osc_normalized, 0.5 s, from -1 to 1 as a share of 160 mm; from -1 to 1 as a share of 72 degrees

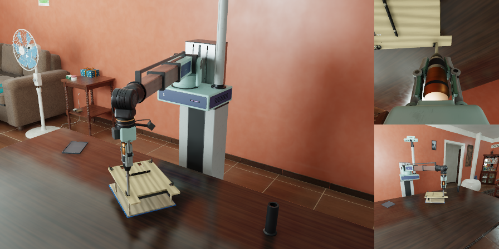R 887 320 227, 2 2 -100, 49 87 3, 34. Base. Camera 1729 1131 792, -78 -52 -35, -56 83 3

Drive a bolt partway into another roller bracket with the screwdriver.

[0.001, 0.001, -0.007, 0.000, 0.000, 0.000, 1.00, 0.000, 0.000, 0.000]
